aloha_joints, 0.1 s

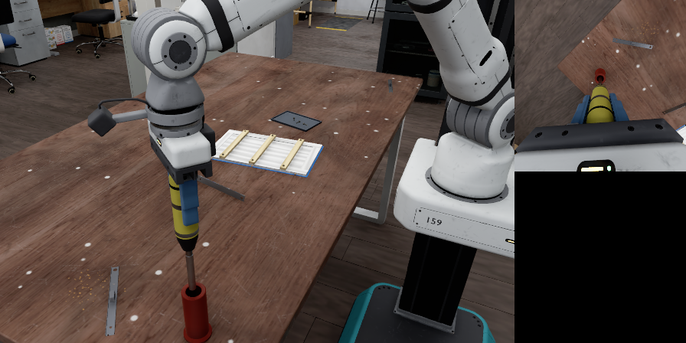R joints 34 36 74 0 70 1, 577 -356 258, 0 0 -100, -58 -81 0, 34. Torso joints 463. Base. Camera 968 -45 603, -77 -39 -51, -45 89 0
[0.602, 0.630, 1.292, -0.004, 1.221, 0.020, 0.31, 0.463, 0.000, 0.000, 0.000]

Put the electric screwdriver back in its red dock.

[0.601, 0.632, 1.302, -0.004, 1.209, 0.021, 0.01, 0.463, 0.000, 0.000, 0.000]
